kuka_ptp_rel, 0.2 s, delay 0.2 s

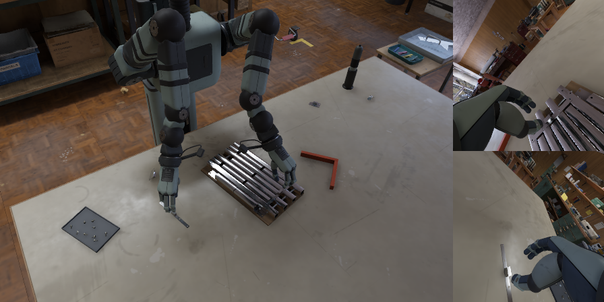R joints 141 -14 -4 127 15 12 49, 465 -274 68, 2 -2 -100, 76 -65 3, 41, tips 13 15 104, 20 68 105, 5 69 105, -8 34 55. L joints 127 -11 32 91 40 4 21, 591 37 85, 10 1 -99, -98 -19 -10, 22, tips 12 -22 104, 19 -56 106, 5 -57 105, -8 -34 55. Torso joints 630. Base. Camera 1088 -501 939, -58 39 -71, 55 84 1

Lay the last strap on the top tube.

R: PTP_REL {A1 -2.50, A2 -0.14, A3 2.75, A4 -4.25, A5 5.70, A6 -8.20, A7 8.00}
R: GRIP(25.3)
R: SET_index({index_x 0.0, index_y 1.8, index_z 0.0})
L: PTP_REL {A1 -0.03, A2 0.03, A3 -0.02, A4 0.08, A5 -0.02, A6 0.10, A7 0.04}
L: GRIP(22.1)
